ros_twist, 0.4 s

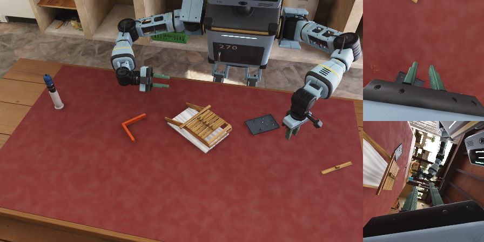R 454 -297 241, 0 100 0, -50 0 86, 30. L 582 282 145, -2 -1 -100, 71 -70 0, 30. Base. Camera 1567 51 1241, -65 -17 -74, -21 98 -3

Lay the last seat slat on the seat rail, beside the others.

right_twist: {linear: {x: 0.000, y: 0.000, z: 0.000}, angular: {x: 0.00, y: 0.00, z: 0.00}}
right_gripper: {position: 0.030}
left_twist: {linear: {x: 0.035, y: 0.208, z: -0.036}, angular: {x: -0.02, y: -0.02, z: -0.27}}
left_gripper: {position: 0.030}
cmd_vel: {linear: {x: 0.000, y: 0.000}, angular: {z: 0.000}}
